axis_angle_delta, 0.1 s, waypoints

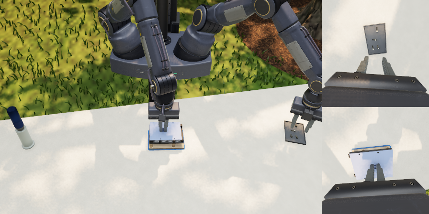R 468 30 67, 0 0 -100, 7 -100 0, 7. L 447 551 85, 0 1 -100, 39 92 1, 40. Base. Camera 1233 56 920, -72 -3 -69, -5 100 0

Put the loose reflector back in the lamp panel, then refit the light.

right position: 0.0 0.0 -0.2; rotation: 0.04 0.06 1.00 0.4; gripper: 0.0
left position: 0.0 -0.1 0.0
base: 0.0 -0.1 0.0
